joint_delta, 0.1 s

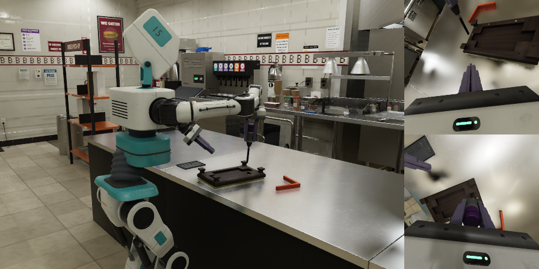R joints 95 30 -86 70 -84 90 -13, 581 -161 203, 5 15 -99, 81 -59 -5, 33. L joints 65 47 -87 125 -148 49 18, 484 35 112, 57 -51 -64, -82 -41 -40, 2. Torso joints 330. Base. Camera -668 -1424 588, 58 79 -20, 80 -60 0

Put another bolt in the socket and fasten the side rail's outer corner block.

R466575547605538442447467 L499500500500499501501498
